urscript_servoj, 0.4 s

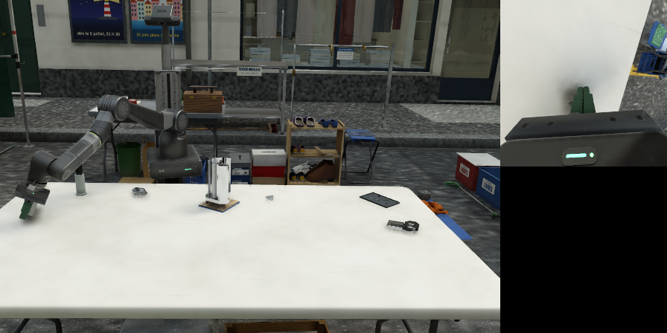R joints 40 79 34 -24 52 -29, 586 -620 794, 1 -42 -91, 2 -91 42, 0. Torso joints 445. Base. Camera 2321 -213 1518, -92 25 -31, 26 97 2
servoj([0.7053, 1.3750, 0.5866, -0.4163, 0.9140, -0.5133])
rq_move(255)
set_torso([0.445])
set_base([0.000, 0.000, 0.0000])

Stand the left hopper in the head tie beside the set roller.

servoj([0.7178, 1.3326, 0.5986, -0.1884, 0.9747, -0.9136])
set_base([0.000, 0.000, 0.0002])
